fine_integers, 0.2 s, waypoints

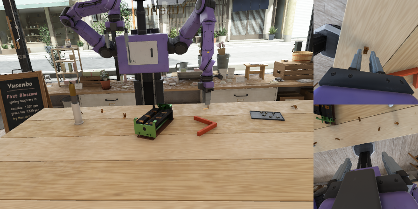R 343 -102 377, -1 0 -100, 0 -100 0, 94. L 372 377 45, 0 0 -100, 97 24 0, 26. Base. Camera 1550 196 475, -93 -8 -35, -6 100 -6
34314,-10238,37714,-31393,65,119,9400,37206,37740,4458,19302,24784,-43,2600,0,0,0

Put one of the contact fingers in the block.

34300,-10248,37725,-31392,65,118,9400,37214,37746,3844,19308,24773,-29,2600,0,0,0
